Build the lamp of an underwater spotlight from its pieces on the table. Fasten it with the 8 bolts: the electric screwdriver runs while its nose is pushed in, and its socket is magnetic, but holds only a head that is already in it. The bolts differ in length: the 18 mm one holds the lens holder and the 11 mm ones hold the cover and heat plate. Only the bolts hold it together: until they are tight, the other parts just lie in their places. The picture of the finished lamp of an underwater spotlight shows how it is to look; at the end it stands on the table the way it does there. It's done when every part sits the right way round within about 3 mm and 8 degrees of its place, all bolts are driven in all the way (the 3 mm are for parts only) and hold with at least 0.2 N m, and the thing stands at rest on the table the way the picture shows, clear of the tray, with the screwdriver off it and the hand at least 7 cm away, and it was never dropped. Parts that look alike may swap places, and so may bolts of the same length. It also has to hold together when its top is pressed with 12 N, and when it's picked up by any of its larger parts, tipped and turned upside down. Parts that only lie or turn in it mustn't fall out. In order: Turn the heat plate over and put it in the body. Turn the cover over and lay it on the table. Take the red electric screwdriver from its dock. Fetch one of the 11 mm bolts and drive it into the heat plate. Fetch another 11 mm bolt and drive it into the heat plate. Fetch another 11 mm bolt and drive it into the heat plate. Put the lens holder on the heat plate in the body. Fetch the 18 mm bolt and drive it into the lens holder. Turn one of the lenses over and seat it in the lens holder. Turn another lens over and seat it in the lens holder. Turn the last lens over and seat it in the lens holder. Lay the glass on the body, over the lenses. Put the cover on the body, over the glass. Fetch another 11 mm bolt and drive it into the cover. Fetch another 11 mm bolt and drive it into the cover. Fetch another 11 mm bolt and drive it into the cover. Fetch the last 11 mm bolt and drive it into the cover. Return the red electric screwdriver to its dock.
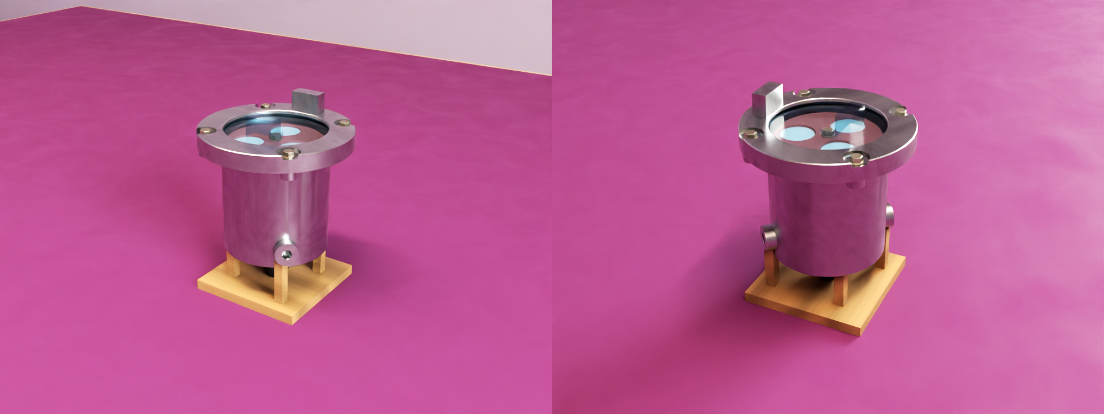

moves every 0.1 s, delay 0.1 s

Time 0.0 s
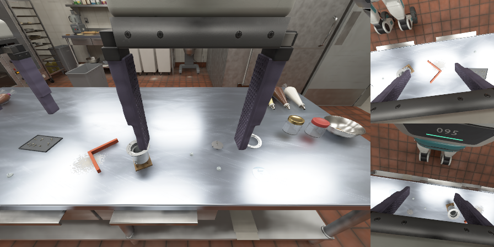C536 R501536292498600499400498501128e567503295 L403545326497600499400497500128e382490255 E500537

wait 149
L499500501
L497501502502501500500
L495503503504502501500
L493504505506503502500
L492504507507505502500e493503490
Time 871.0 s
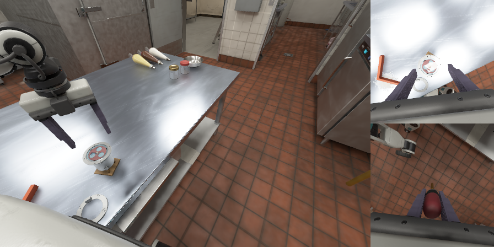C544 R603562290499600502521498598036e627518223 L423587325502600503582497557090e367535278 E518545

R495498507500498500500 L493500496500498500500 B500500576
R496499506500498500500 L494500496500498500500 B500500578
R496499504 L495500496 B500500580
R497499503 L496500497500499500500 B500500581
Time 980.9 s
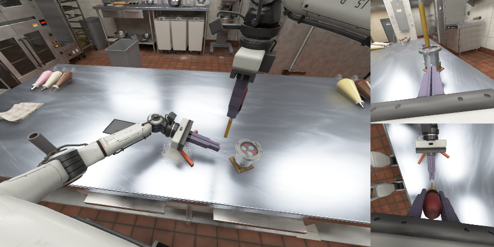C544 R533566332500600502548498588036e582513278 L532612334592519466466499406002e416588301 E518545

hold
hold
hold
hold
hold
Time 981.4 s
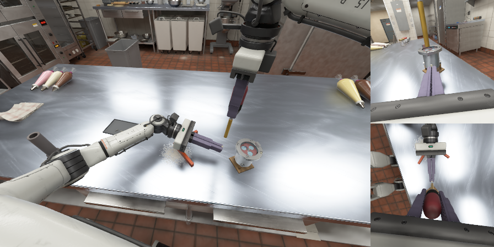C544 R533566332500600502548498588036e582513278 L533613333592519467466499406002e417588302 E518545

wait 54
R500500500e499497499
R500505500
R500511499
R500520498
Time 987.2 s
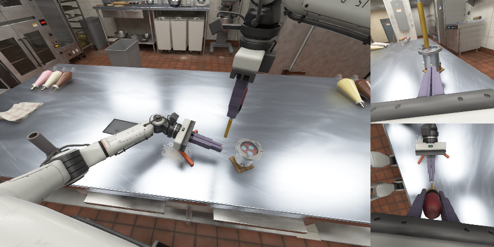C544 R533566332500600503548498588036e582512278 L534612333592519467466499406002e417588302 E518545

R500524498
R500521499
R499514500
R500508500
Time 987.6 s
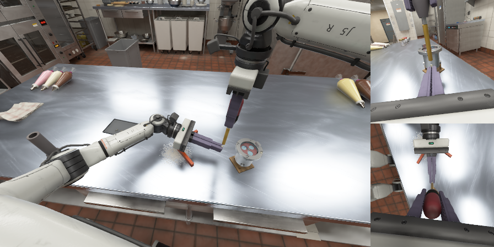C544 R533576331500600502548498588036e584516278 L533612333592520467466499406002e417588302 E518545

R500504500
R501501500
R500501500
hold
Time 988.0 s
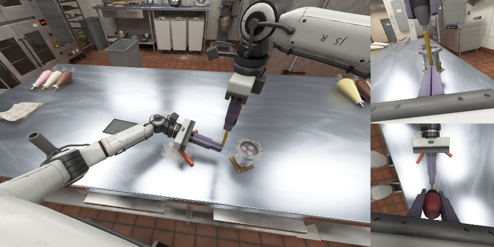C544 R533579331500600502548498588036e585518278 L533612333592520467466499406002e417588302 E518545

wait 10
L500499500
hold
hold
hold
hold
hold
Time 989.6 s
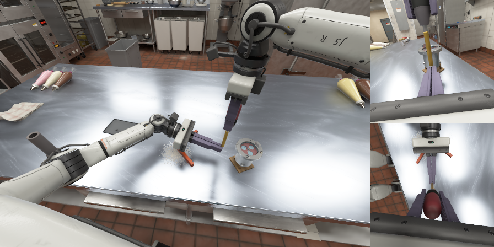C544 R533579331500600502548498588036e585518278 L534612333592520467466499406002e417588302 E518545

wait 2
R500500500500495500500
R500501500500486500500
R500501500500480500500
R500500500500478500500
